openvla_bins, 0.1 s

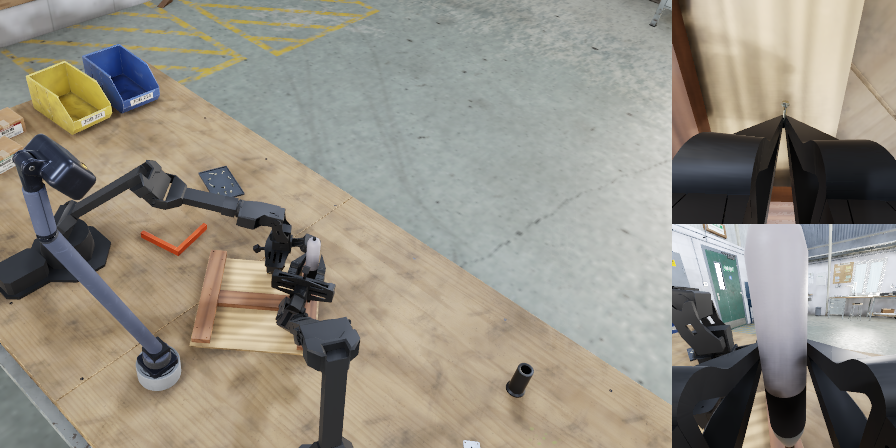R -55 85 1574, 25 -65 72, 97 23 -12, 32. L -165 131 1750, -10 72 69, 6 -68 73, 2. Camera 1339, 10 -72 -69

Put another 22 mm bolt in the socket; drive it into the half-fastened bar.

128 128 128 128 128 128 86 127 129 129 128 127 129 0
